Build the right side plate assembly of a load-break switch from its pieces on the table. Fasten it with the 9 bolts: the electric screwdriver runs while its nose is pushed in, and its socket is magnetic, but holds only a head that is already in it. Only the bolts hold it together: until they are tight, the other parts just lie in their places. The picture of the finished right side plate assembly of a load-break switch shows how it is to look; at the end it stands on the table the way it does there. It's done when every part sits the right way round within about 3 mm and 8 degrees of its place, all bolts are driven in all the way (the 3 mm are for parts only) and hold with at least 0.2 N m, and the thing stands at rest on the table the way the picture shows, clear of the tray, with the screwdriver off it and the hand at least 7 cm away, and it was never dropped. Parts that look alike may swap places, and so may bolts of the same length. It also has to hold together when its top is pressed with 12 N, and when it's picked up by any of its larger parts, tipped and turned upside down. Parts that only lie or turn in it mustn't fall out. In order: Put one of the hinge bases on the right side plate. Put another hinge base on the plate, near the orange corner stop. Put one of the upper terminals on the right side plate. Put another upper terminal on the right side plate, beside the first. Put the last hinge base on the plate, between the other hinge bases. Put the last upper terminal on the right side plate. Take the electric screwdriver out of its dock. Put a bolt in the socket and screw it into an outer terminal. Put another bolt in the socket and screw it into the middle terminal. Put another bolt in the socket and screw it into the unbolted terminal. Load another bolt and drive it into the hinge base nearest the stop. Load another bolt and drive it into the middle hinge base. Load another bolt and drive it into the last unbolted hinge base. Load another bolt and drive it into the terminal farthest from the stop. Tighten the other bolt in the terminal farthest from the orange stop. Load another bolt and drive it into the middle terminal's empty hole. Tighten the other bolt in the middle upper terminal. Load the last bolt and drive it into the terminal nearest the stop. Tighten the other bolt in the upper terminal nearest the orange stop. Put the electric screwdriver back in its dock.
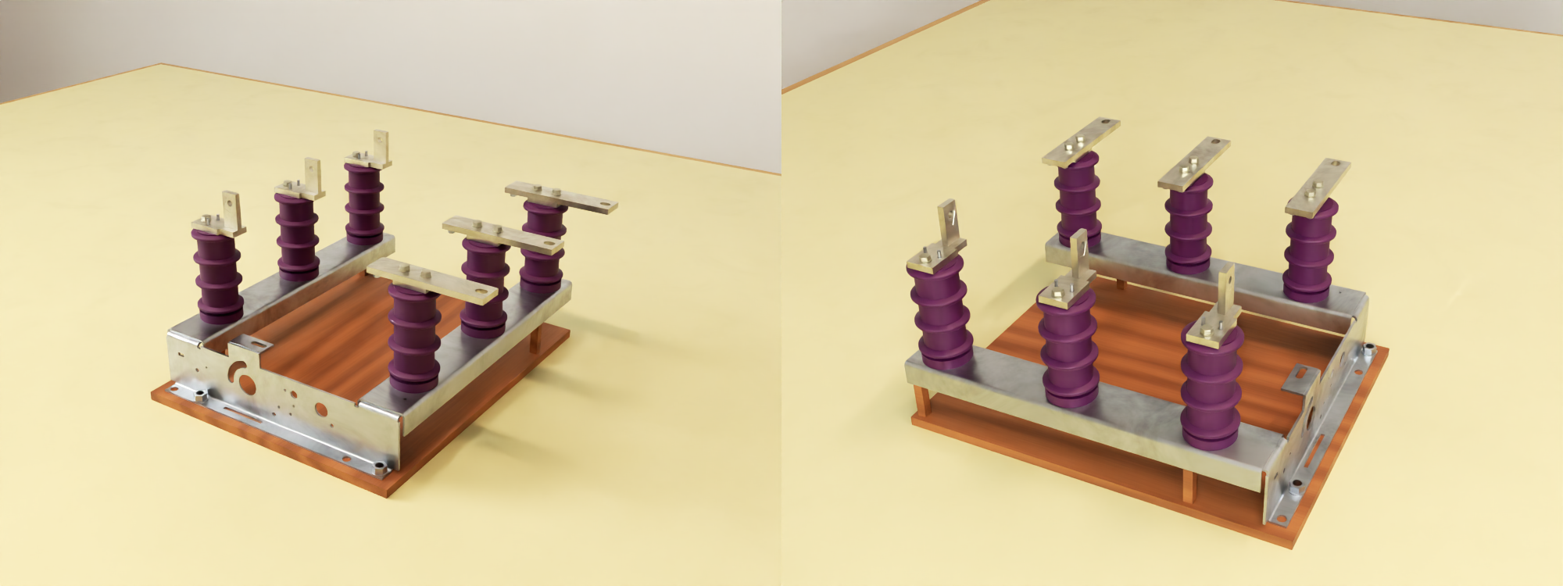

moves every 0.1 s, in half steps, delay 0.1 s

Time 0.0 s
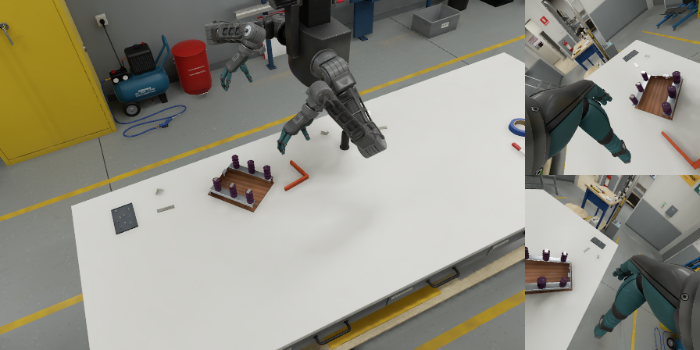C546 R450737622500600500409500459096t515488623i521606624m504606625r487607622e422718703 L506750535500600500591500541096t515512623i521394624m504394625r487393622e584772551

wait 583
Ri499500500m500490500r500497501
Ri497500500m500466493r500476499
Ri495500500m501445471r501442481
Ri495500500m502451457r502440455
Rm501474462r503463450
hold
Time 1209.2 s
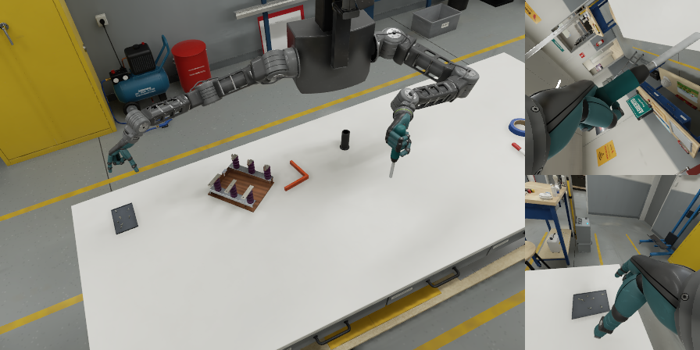C546 R331776536502592462401507512072t515488623i515605624m506543574r490540566e418745617 L595720479535506406594495535000t536438603i520465571m506466571r491469565e672730584

R500572500e493578504 L500570500m500490485e503572495
R500572498e489582507 L500572500r499489490e504574493
R500574498e483588508 L500574500e506574490
R498574499e480590511 L500572500e509576487
R500572498e477592514 L500570500e511576485
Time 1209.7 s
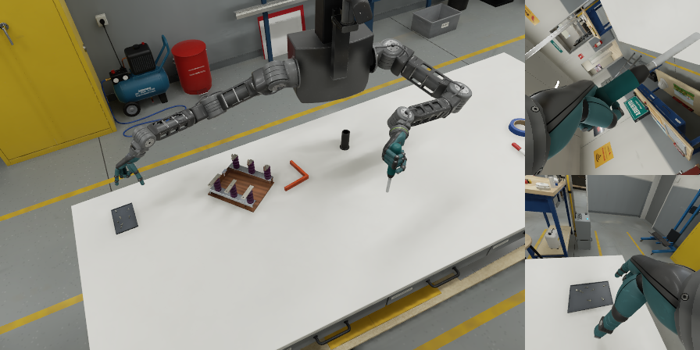C546 R331796536502592462401506511072t515488623i515605624m506543574r490540566e420762615 L595740480535507406594495535000t536438603i520465571m506466571r491469565e671749586

R500568498e473594517 L500568500e512572483
R500564498e469594518 L500564500e516570480
R498558499e465592519 L500556500e517566477
R498550499e462588522 L500550498e519560475
R498544499e460584522 L500544498r500489491e518554473
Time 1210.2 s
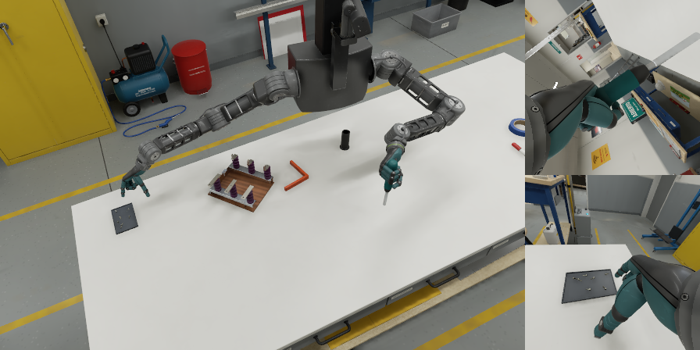C546 R331815536501592461401506511072t515488623i515605624m506543574r490540566e422779614 L595758480535507407594495535000t536438603i520465571m506466571r491469565e670767587

R498536499e460576522 L500536500m499489485e520546474
R500528498e460568522 L502526500e520536474
R499518496e462556522 L502518500r499489491e519526475
R499508496e465542519 Le517518477
Re469530516 L500500500e514508480
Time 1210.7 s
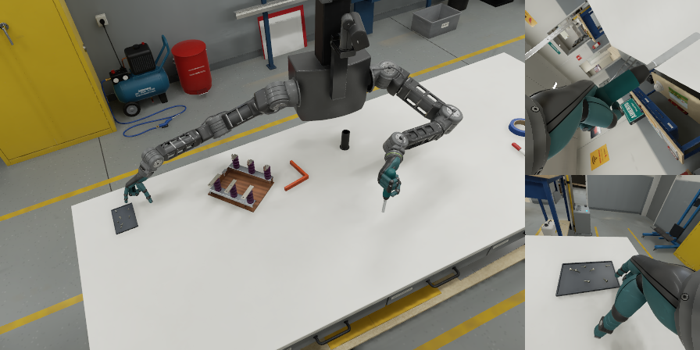C546 R331824536501592462401506511072t515488623i515605624m506543574r490540566e421789615 L595768479535506407594495535000t536438603i520465571m505466571r491469565e671777587

R498500499e475522514 Le513502485
Re482514511 Lm500489485
Le506498492
Re495504503
Li502491485
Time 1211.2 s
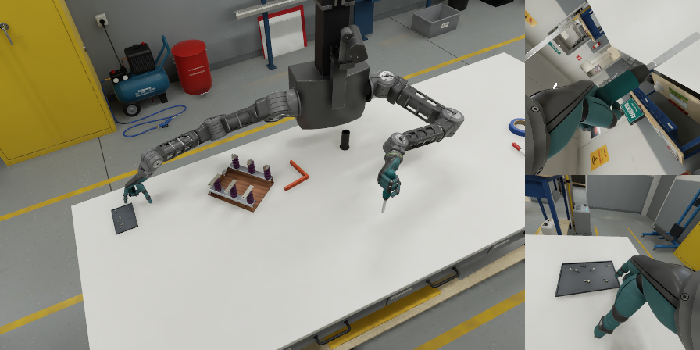C546 R330824536502592462401507512072t515488623i515605624m506543574r490540566e417794616 L595768480535506406594495534000t536438603i520465571m505466571r491469565e672778584

hold
hold
Lm501489486
L500500500
Lr498489491
hold
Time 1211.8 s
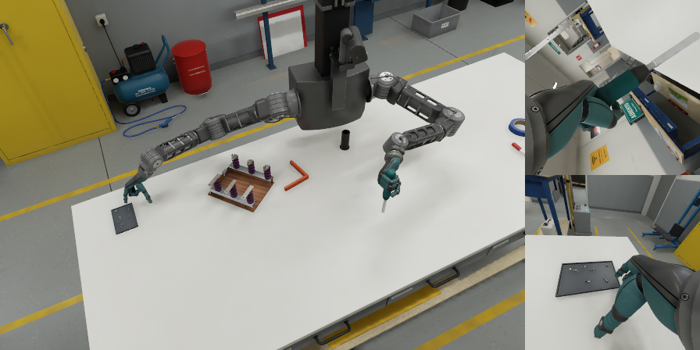C546 R331824536502592462401507512072t515488623i515605624m506543574r490540566e417793617 L595768479535506406594495535000t536438603i520465571m506466571r491469565e673778584

hold
hold
Lm500490485
hold
hold
Lr499489490
hold
hold
hold
Lm499490485
hold
hold
hold
hold
hold
Li501491485
Lm500490485r500489491
hold
hold
hold
hold
Lm501490485
hold
Lr499489490
hold
hold
hold
Lm500490485r498489491
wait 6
Lm500490485
hold
hold
Li502492485
Lr499489490
hold
hold
hold
hold
hold
Lr500489491
hold
R501502496
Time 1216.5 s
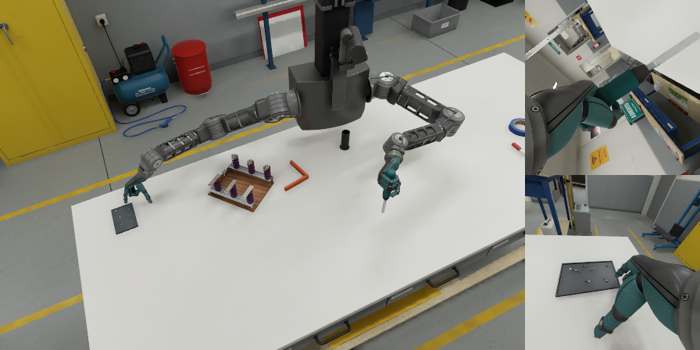C546 R331824536502592462401507512072t515488623i515605624m506543574r490540566e417793617 L595768479535506406594495535000t536438603i520465571m506466571r491469565e673778584

R500508490 Lm499490485
R500514484 Lr499489491
R499516480
R500518484
R500516492
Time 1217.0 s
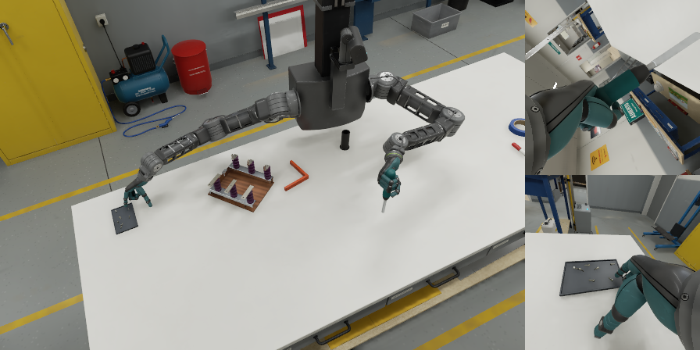C546 R330827532502592462401507511072t515488623i515605624m506543574r490540566e417793615 L595768479535506406594495535000t536438603i520465571m505466571r491469565e673778584

R502512500 Lm500490485
R502506500
R503502497 Lr498489491
R505500497
R507500496
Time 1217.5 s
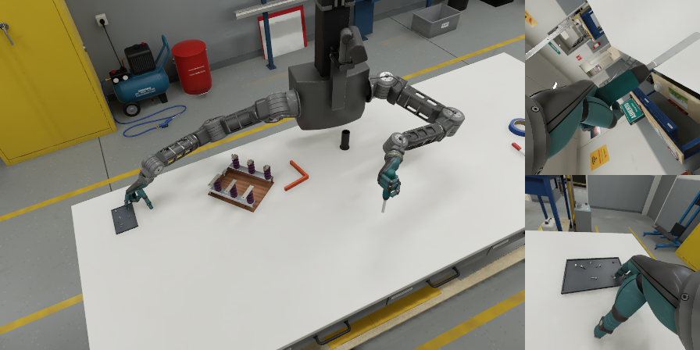C546 R331829532502592462401507512072t515488623i515606623m506543574r490540566e417793614 L595768479535506406594495535000t536438603i520465571m505466571r491469565e673778584

R509502496
R509502496
R509500494
R509500494 Li501491485r499489490
R508500492
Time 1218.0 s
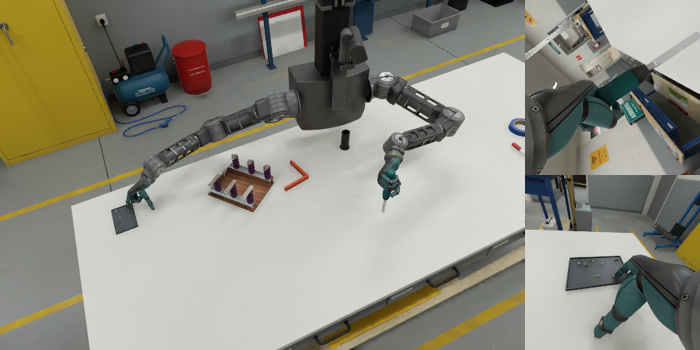C546 R333829530502592462401507512072t515488623i515606623m506543574r490540566e417794615 L595768479535506406594495535000t536438603i520465571m505466571r491469565e673778584

R506500490i500498500 Lm501490485
R506500490
R506500490i500497501
R506500490i500496501
R503500489i500494502
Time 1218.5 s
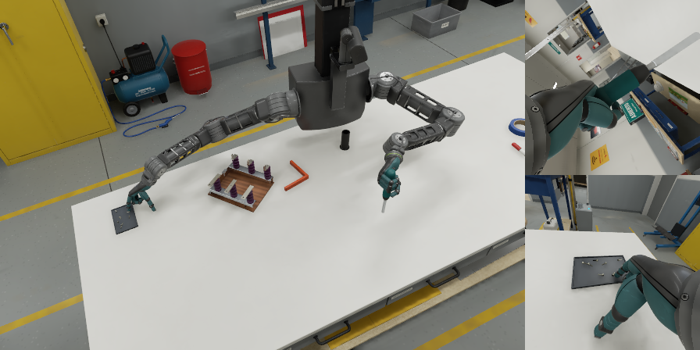C546 R335829528502592462401507512071t515488623i515605623m506543574r490540566e417794614 L595768479535506406594495535000t536438603i519465571m506466571r491469565e673778584

R501502489i500493502
R501502489i500493502 Lm500490485
R501502489i500493502
R500504490
R500504490i500495501 Lr500489491
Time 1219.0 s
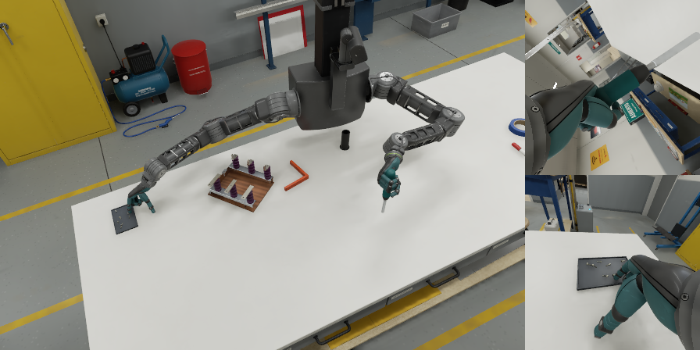C546 R335829525501592462401506512068t515488623i515598626m506543574r490540566e417793612 L595768479535506406594495535000t536438603i519465571m506466571r491469565e673778584

R498504492
R498504492
R501504494
R501506494
R499506494 Lr499489491
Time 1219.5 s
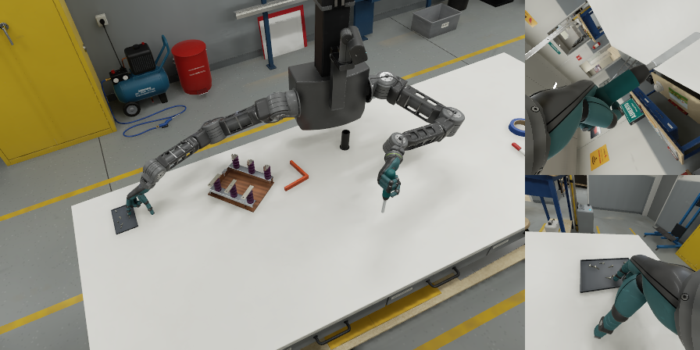C546 R334829523501592462401506512067t515488623i515595626m506543574r490540566e416792610 L595768479535506406594495535000t536438603i520465571m506466571r491469565e673778584

R497504497
R497504497
R497506497i501499500
R497506497i501500500
R498506499
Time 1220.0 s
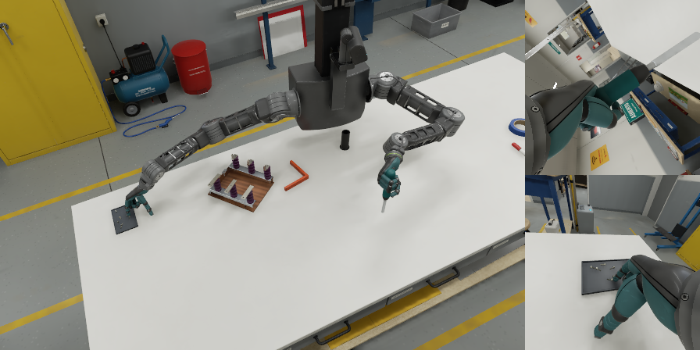C546 R333829522501592462401506512066t515488623i515594626m506543574r490540566e416791608 L595768479535506406594495535000t536438603i519465571m506466571r491469565e673778584

R498506499 Lm499490485r498489490
R498506499
R498506499
R498504499
R498500500 Lm500490485
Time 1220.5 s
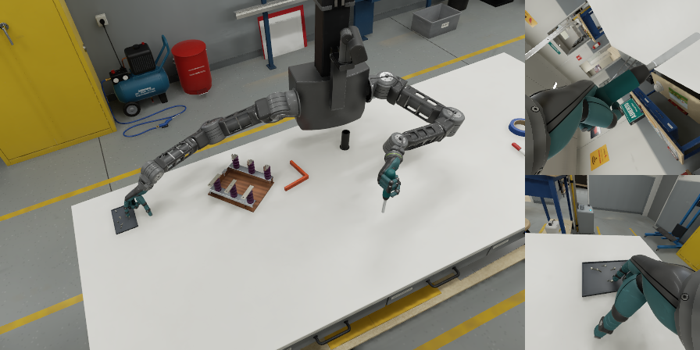C546 R332829522501592462401506512066t515488623i516594626m506543574r490540566e416790607 L595768479535506406594495535000t536438603i519465571m505466571r491469565e673778584

R500490500i500501500e496488501
R497480503t500515501i499493499 Li502492485r499489491
R487476505500502500500t500517499i499490492
R476482510500504502500t500515497i499491490
R465492515499508506500t500511490i501491483
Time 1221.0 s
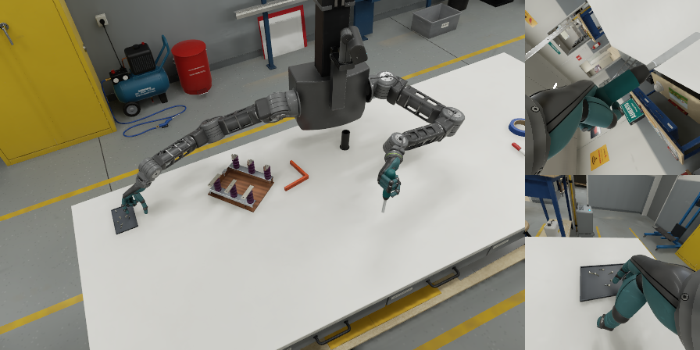C546 R330825523501593462401506513047t515502623i515585622m506543574r490540566e415788607 L595768480535506406594495535000t536438603i520465571m505466571r491469565e673778584

R456502521499508506500t501512485i501491488 Lm501490485
R454506522499508506500t501511487i501490493
R457504519499508506500t501512492i501490499
R466504514499508504500t501510497i502488500
R478504510t501512499i501489500
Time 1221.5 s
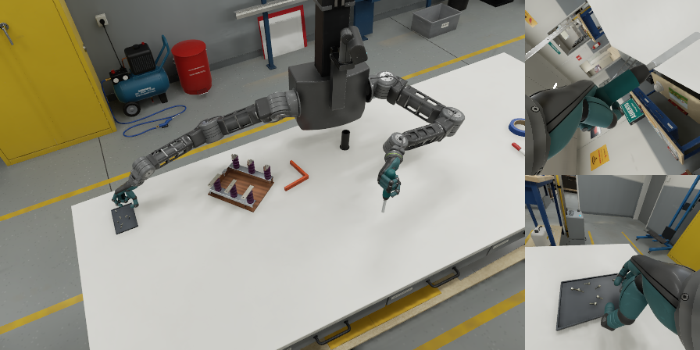C546 R318825528494592462402501520021t517520607i517570608m506543574r490540566e415785603 L595768479535506406594495535000t536438603i520465571m506466571r491469565e673778584

R490502502500502502500i501494500 Lr500489491
Ri500496500
Rt500505500 Lm500490485
Rt500497499i501495498m500501499r500500499
Rt500504497i502491495m500500497r500500497
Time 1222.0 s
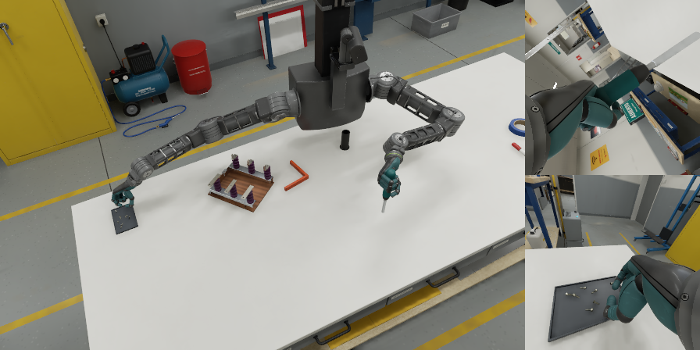C546 R316826529492592462402500521005t517532607i518561608m506543574r490540566e414784602 L595768479535506406594495535000t536438603i520465571m506466571r491469565e673778584

Rt501509495i502488493m500500497
Rt501508496i501492496m500500497r500500497 Lr499489490
Rt500497502i499507504m500500502r500500503
Rt499496502i498510505m500500502r500500503 Lm499490485
Rt499497503m500500502 Lr498489491
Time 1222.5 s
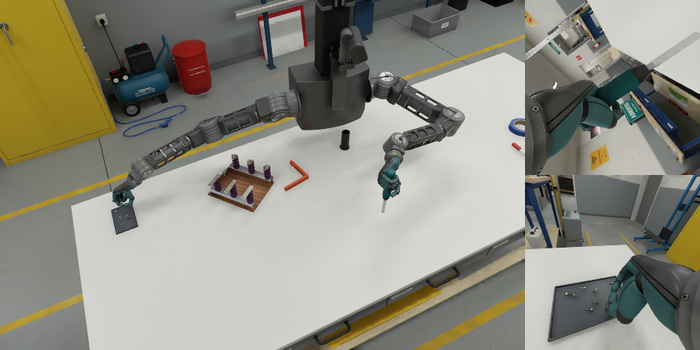C546 R316826529492592462402500521000t518535604i519555606m506543572r490540564e414784602 L595768479535506406594495535000t536438603i520465571m506466571r491469565e673778584

Rm500500502
Rt500500501
hold
hold
hold
Lm500490485
hold
hold
Li501491485
hold
Lm501490485r499489490
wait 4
Lr500489491
hold
hold
hold
Lm500490484
hold
Lr499489491
hold
hold
Lm499490485
Lr498489491
hold
hold
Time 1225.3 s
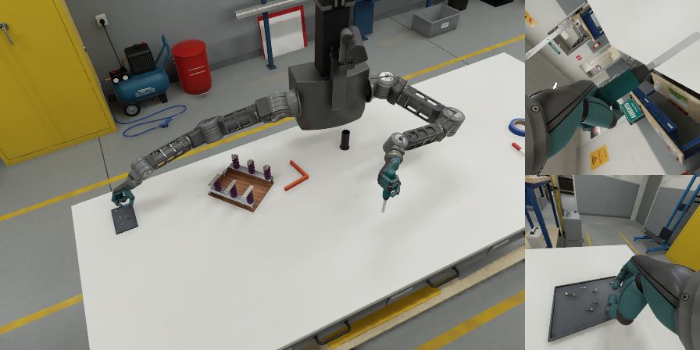C546 R316826529492592462402500521003t517534606i518560608m506543574r490541566e414784602 L595768479535506406594495535000t536438603i519465571m505466571r491469565e673778584

hold
hold
Lm500490485
hold
Li502491485
hold
Lm501490485r500489490
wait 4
Lr499489491
hold
Lm500489485
hold
hold
hold
Lr498489491
hold
Lm499489485
hold
hold
hold
R502500500t500494500i499506500
R508498498t499484501i498517500
R514498497500498498500t498482509i497525513 Lr499489491
R523498494500496498500t498477517i496532518 Lm500489486
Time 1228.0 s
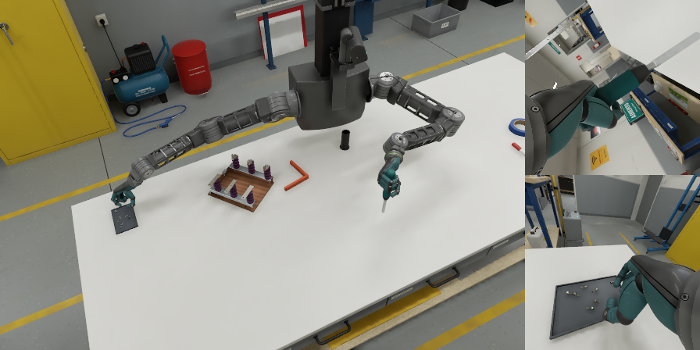C546 R318825529492592462402501521019t517523607i517572609m506543574r490541566e415784602 L595768479535506406594495535000t536438603i520465571m505466571r491469565e673778584

R534498489501494496500t500470515i500529512
R546498487501492494500t502475508i501517502
R550496486501492494500t500484500e502514524
R548496486501492496500 Lr500489490
R540496488499492496500t498498499 Lm501490485
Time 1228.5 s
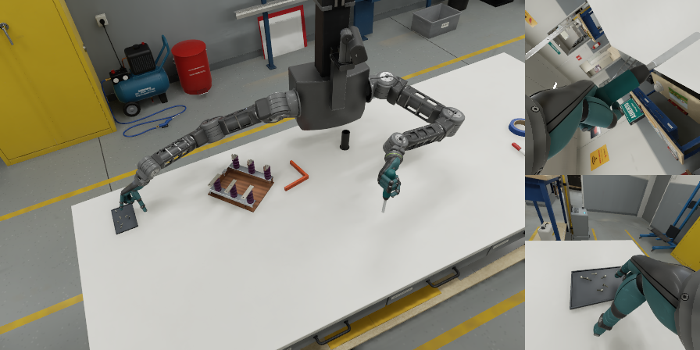C546 R329825526498593462401504515070t516489624i515605624m506543574r490541566e415788607 L595768479535506406594495535000t536438603i520465571m505466571r491469565e673778584

R529498491499494496500
R519500493
R509498496
hold
R500500500 Lr499489491
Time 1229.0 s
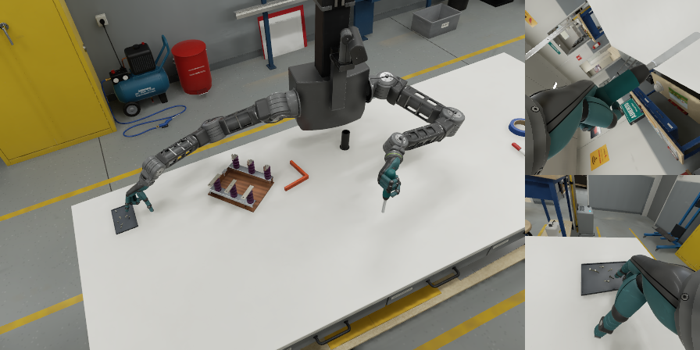C546 R335824524501592462401506512071t515488623i515604624m506543574r490541566e416791610 L595768479535506406594495535000t536438603i520465571m506466571r491469565e673778584

hold
hold
Lm500490485
hold
Lr498489490
Lm499490485
Li501491485
hold
Lr499489491
hold
hold
hold
Lm500490485
hold
hold
Lm501490485
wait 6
Lr500489490
Lm500490485
hold
hold
hold
Li502492485r499489491
hold
hold
hold
hold
hold
Lm499490485r498489491
hold
hold
hold
hold
Lm500490485
hold
hold
Lr499489490
hold
hold
hold
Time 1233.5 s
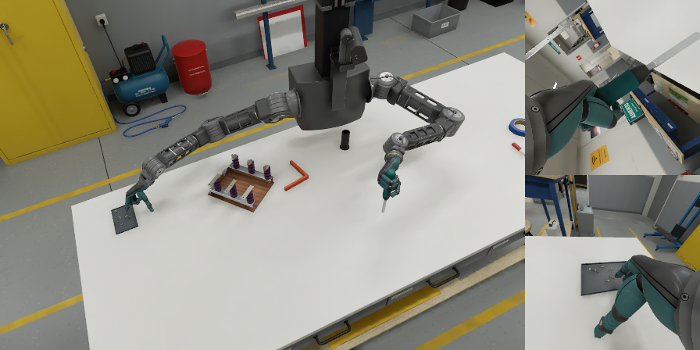C546 R334824524501592462401506512071t515488623i515604624m506543574r490541566e416791610 L595768479535506406594495535000t536438603i520465571m506466571r491469565e673778584

Lm501490485
hold
Li501491485r500489491
hold
hold
Lm500490485
hold
hold
hold
Lr499489490
hold
hold
Lr498489491
hold
Lm499490485
hold
hold
hold
hold
Lm500490485
hold
Lr500489491
hold
hold
Lm501490485
hold
hold
hold
hold
Li502492485
Lr499489490
hold
Lm500490485
hold
Lr498489491
hold
Lm499490485
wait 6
Lr499489490
R501500498 Lm500490484
R506504492
